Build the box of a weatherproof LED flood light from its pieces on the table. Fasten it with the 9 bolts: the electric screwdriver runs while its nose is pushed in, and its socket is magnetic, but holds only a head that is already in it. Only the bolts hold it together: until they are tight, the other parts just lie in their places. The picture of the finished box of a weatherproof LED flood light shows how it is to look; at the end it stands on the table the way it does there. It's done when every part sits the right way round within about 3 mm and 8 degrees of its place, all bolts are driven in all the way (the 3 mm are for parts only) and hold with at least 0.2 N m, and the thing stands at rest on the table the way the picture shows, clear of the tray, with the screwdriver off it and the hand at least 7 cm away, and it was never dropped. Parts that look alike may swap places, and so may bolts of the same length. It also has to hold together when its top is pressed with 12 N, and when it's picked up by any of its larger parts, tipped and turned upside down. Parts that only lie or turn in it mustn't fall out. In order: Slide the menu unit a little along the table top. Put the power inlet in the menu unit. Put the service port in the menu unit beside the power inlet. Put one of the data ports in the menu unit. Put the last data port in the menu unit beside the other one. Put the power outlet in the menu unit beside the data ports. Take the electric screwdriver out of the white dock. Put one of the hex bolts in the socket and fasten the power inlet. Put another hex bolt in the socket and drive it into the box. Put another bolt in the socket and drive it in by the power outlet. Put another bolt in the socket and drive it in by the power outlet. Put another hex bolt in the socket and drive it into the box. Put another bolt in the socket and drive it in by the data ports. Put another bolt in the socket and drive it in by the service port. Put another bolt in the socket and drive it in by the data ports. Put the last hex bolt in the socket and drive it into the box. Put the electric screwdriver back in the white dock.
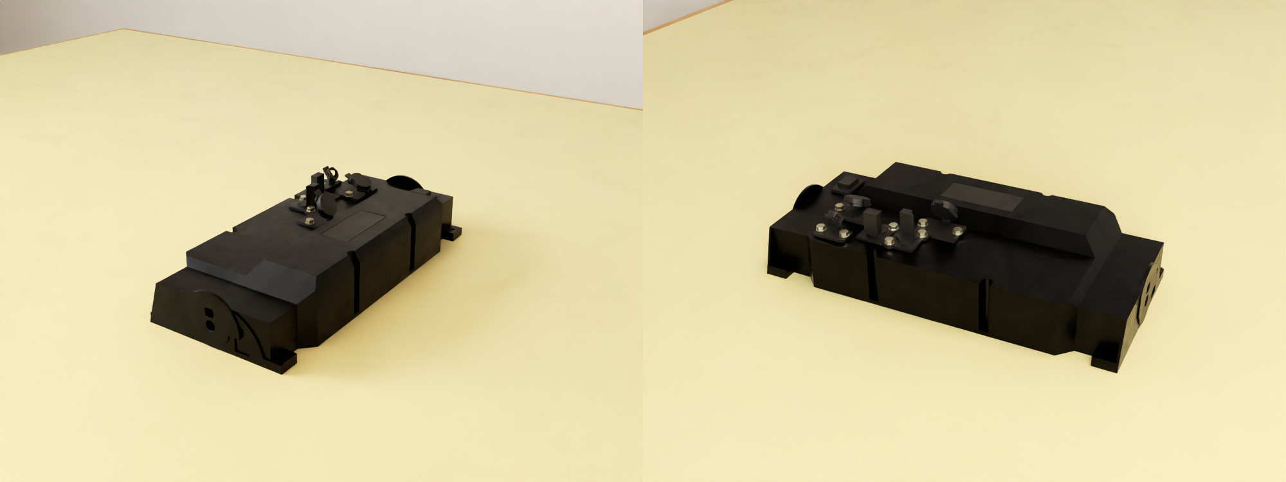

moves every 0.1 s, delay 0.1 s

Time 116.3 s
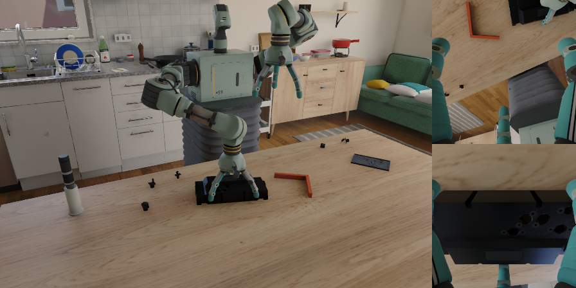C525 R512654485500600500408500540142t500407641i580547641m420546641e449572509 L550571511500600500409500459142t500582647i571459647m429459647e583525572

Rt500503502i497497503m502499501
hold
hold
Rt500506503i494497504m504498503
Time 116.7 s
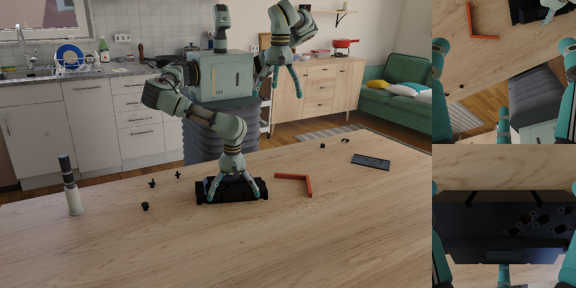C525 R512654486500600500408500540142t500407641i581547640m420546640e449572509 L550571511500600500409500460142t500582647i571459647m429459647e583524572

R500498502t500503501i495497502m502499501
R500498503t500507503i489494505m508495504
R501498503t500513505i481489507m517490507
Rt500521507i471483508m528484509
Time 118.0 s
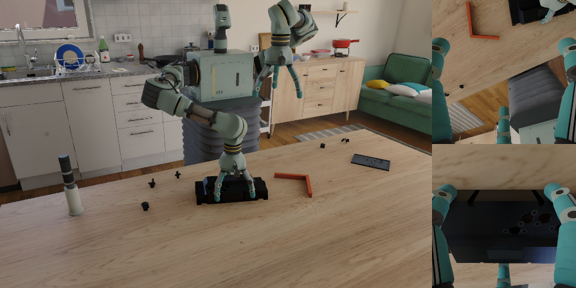C525 R512653486501600500408501540136t500426649i561529651m425543644e449572509 L550571511500600500409500459142t500582647i571459647m429459647e583525572

Rt499517503i474504501m537475508
Rt499516503i474506501m537474509
Rt498516503m538474509
Rt498516503i475507501
Rt498515503i475508501m539474509
Rt498514503i477510501m538474509
Rt498512502i479511501m537475509
Rt500515503i479493502m534483509
Rm533483509
R499500504t500514503i479493502
R498500506i480497502
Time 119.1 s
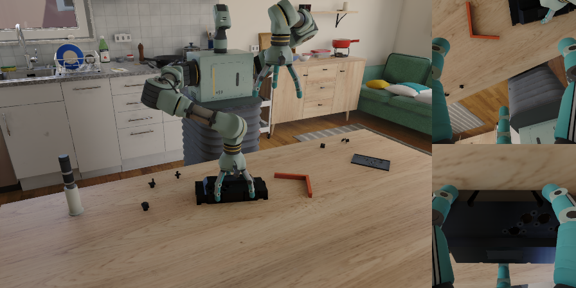C525 R512653486501600500408501540134t500427649i559527651m425543644e449571509 L550571511500600500409500459142t500582647i571459647m429459647e583524572

R496501510i481500502m531481509
R494501516t500516503i478500502m533480509
R492501522i477502502m533479509
R492501522t500514503i478505502m531480509
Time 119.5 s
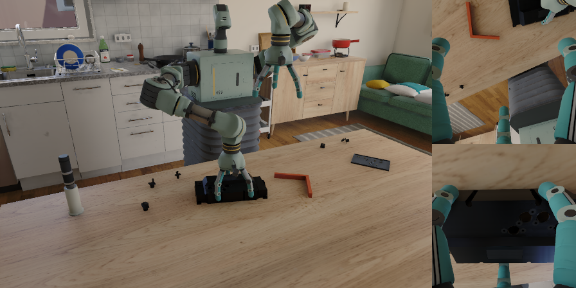C525 R511653487501600499408501540132t500427649i559523651m425543644e447571509 L550571511500600500409500459142t500582647i571459647m429459647e583524572

R493501520501499501500t500512502i479509501m529480508
R495501513t500511501i481511501m527481508
Rt500509501i482512501m526482508
Rt500508502i484514501m525483509
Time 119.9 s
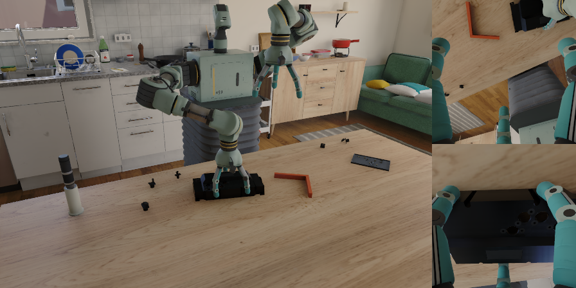C525 R509653492500600499408501539130t500429650i558522651m424542644e444571510 L550571511500600500409500460142t500582647i571459647m429459647e583524572

Rt500505501i487515500m522484508
Rt500502501i491518500m519486508
Rt500499500i495517499m517488507
Rt500498500i497516499m516489507
Rt500501500i492513500m519488508
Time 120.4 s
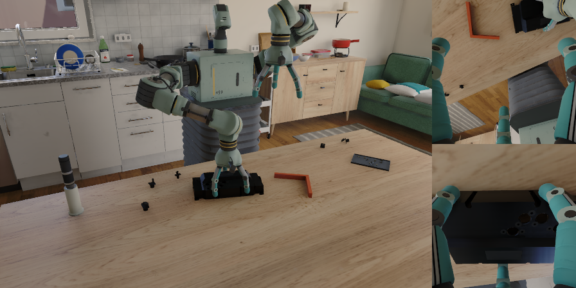C525 R509653493500600500408500539134t500428649i559526651m422542643e444571510 L550571511500600500409500459142t500582647i571459647m429459647e583524572

Rt500503501i493503501m516490507
Rt500502501i496501501m505497503
Rt500500501i500499500m499501499
R500500503500500500500t500499500i501501501m498501499
Rt500497500i502502500m497502498
Rt500496499i503503499m497502497
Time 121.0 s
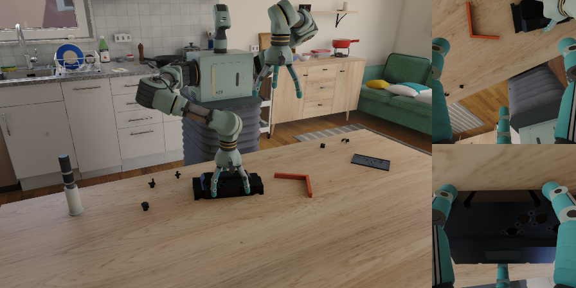C525 R509654493500600500408500539139t500425650i562527651m420543642e444571510 L550571511500600500409500460142t500582647i571459647m429459647e583524572

Rt500488495i510511495m496504496
Rt500487493i514514492m499503498
Rt500487492i516515490m503501501
Rt500496497i509512493m506498503
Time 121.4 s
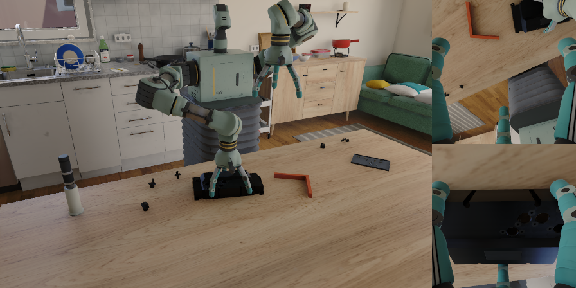C525 R509654493500600500408500539142t500415645i570535647m417546639e444571510 L550571511500600500409500460142t500582647i571459647m429459647e583524572

Rt500501500i502505498m506497504
Ri498501501m504498503
Rt500498498i501500499m498501499
R500498500t500495497i503501498m496503497
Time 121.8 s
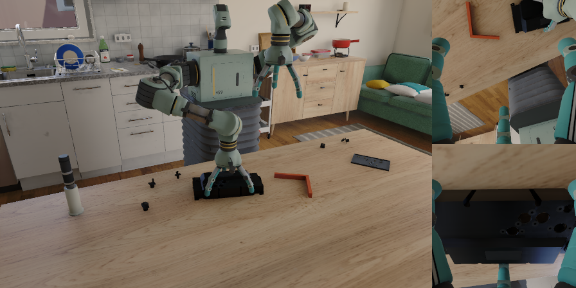C525 R509654493500600500408500539142t500411643i578545642m423544642e444571510 L550571511500600500409500459142t500582647i571459647m429459647e583524572

R500498499
R501497499t500493495i506504495m494504495
R501494500t500495496i505503496
R501487501
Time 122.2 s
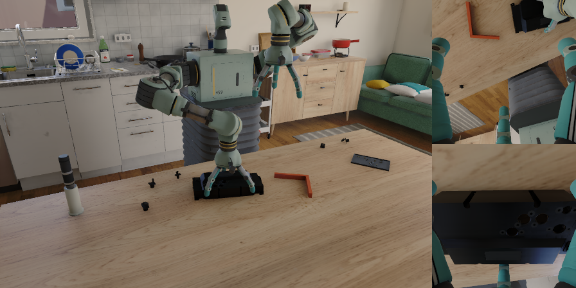C525 R509654493500600500408500539142t500407640i580546640m419547640e444571510 L550571511500600500409500459142t500582647i571459647m429459647e583525572

R500479501
R500470501
R501464501
R501461501
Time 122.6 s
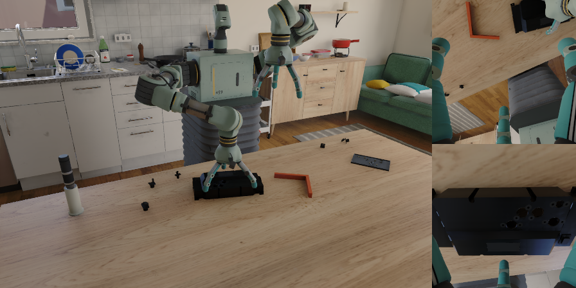C525 R509648493500600500408500539142t500402636i585549637m415549636e443568510 L550571511500600500409500460142t500582647i571459647m429459647e583525572

R501464501
R500472501
R500480501
R499488501
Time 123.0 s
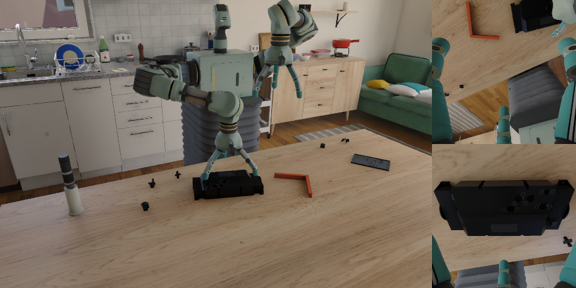C525 R509637493500600500408500539142t500402636i585549637m415549636e443561511 L550571511500600500409500460142t500582647i571459647m429459647e583524572

hold
hold
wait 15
Rt500502502i499499501m502499501
Rt500507506i494497505m506496505
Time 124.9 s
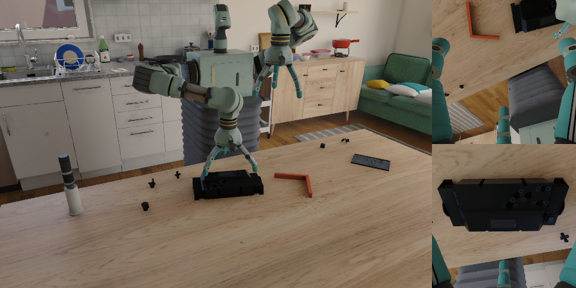C525 R509634492500600500408500539142t500402636i585549637m415549636e442559511 L550571511500600500409500459142t500582647i571459647m429459647e583524572

Rt500512508i490494508m511494508
Rt500514509i488493509m512493509
hold
hold
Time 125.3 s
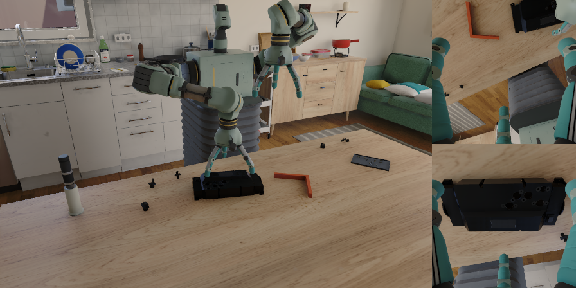C525 R509634492500600500408500539142t500415645i575543644m425543644e442559511 L550571511500600500409500459142t500582647i571459647m429459647e583525572

hold
hold
hold
Ri499500500
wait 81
B500498500
B500489500
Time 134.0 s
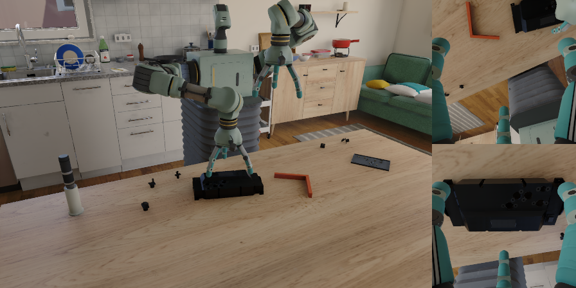C525 R509634492500600500408500539142t500418647i571541647m428541646e442559511 L550571511500600500409500459142t500582647i571459647m429459647e583525572

B499475500
B498461500
B498452500
B498450500
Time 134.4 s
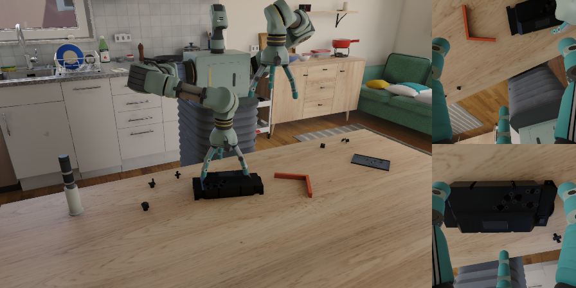C525 R502633490499600500408500539142t500418647i571541647m428541646e434559508 L544571508499600500409499459142t500582647i571459647m429459647e575525569

B499456500
R504498502 B499468500
B500484500
hold
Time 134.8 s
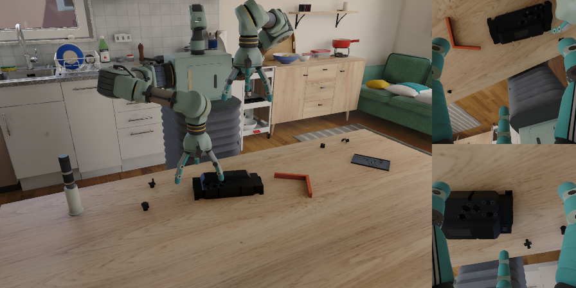C525 R482634482501600501408501539142t500418647i571541647m428541646e418559501 L523571500501600501409501460142t500582647i571459647m429459647e558524562

hold
hold
hold
hold
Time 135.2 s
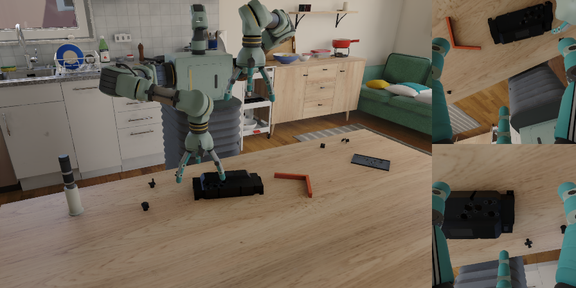C525 R485633483500600500408500539142t500418647i571541647m428541646e417559501 L526571501499600500409499459142t500582647i571459647m429459647e558524562

hold
hold
hold
hold
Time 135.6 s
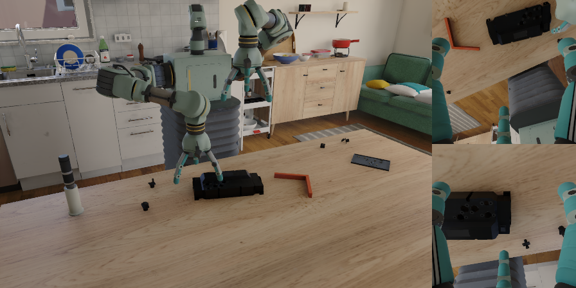C525 R483634482500600500408500539142t500418647i571541647m429541646e416559501 L524571500500600500409500460142t500582647i571459647m429459647e557524562

hold
hold
hold
hold
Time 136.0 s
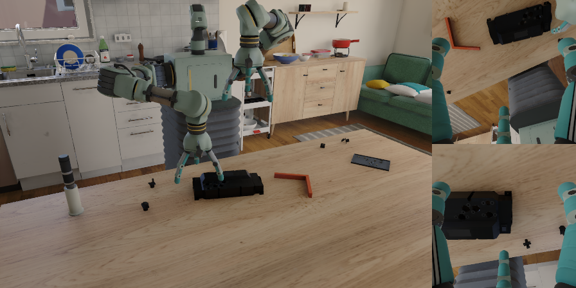C525 R483634482500600500408500539142t500418647i571541647m428541646e417559501 L524571500500600500409500459142t500582647i571459647m429459647e557524562

hold
hold
hold
hold
hold
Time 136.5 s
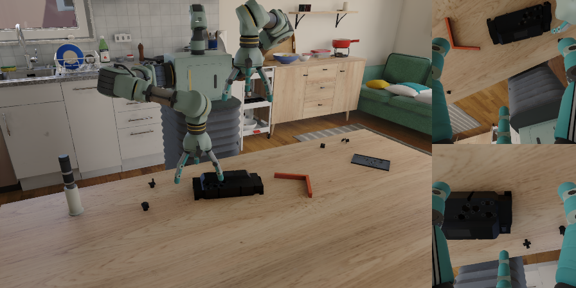C525 R483634482500600500408500539142t500418647i571541647m428541646e417559501 L524571500500600500409500459142t500582647i571459647m429459647e557525562

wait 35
R500497501
R499494501
R496489500t500505499i496497500m505497500
R487486498500501500500
R477486496500502500500t500509500i492495500m508495500
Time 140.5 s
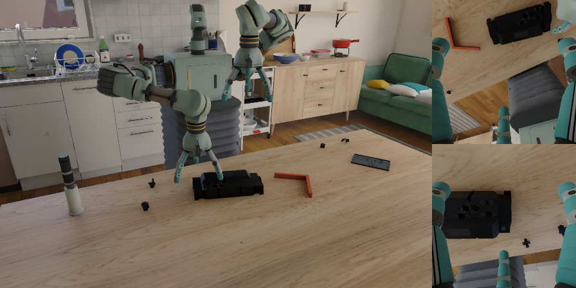C525 R483632482500600500408500539142t500419647i570541647m430541647e416558501 L524571500500600500409500459142t500582647i571459647m429459647e557525562

R466492494500503500500t500511500i490494500m510494500
R459498493500504500500t500510500i490494500m510494500
R456503491500504500500t500507500i491495500m510494500
R456504491500504500500t500505500i490495500m510494500
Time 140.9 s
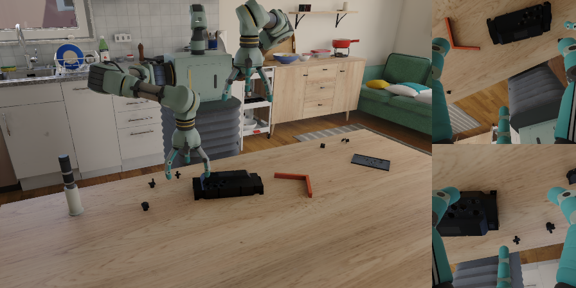C525 R473629480500600500409500542120t500432647i559534647m441534647e407557503 L524571500500600500409500459142t500582647i571459647m429459647e557524562

R457503490500504501500t500505500i490494500m510494500
R456502490500504501500t500506500i490494500m510494500
R456502489500504501500t500507500i490494500m510494500
R455502490499504500500t500508500i490494500m510494500
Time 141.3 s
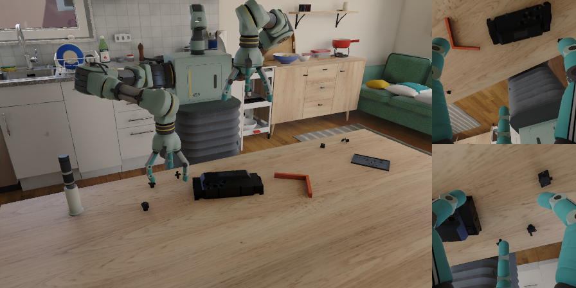C525 R457631476500600501411500546098t500438647i548528647m452527647e395559507 L524571500500600500409500459142t500582647i571459647m429459647e557525562

R456503490499504500500t500509500i490494500m510494500
R460502492500504500500t500509500i490494500m511494500
R469502494500503500500t500509500i489494500m511494500
R479500497t500510500i489494500m511494500
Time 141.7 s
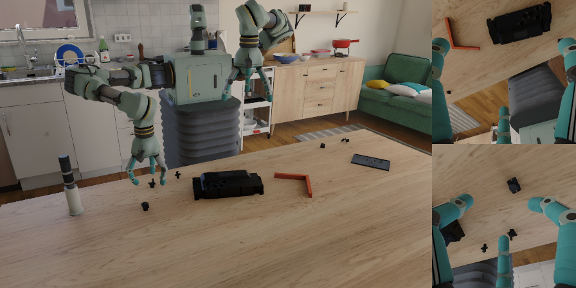C525 R442633472501600500414500550074t500448647i536521647m464520647e385561512 L524571500500600500409500459142t500582647i571459647m429459647e557525562

R489500499t500512500i489494500m511494500
Rt500512500i489493500m511494500
Rt500512500i489494500m510494500
Rt500513500i495497500m505497500
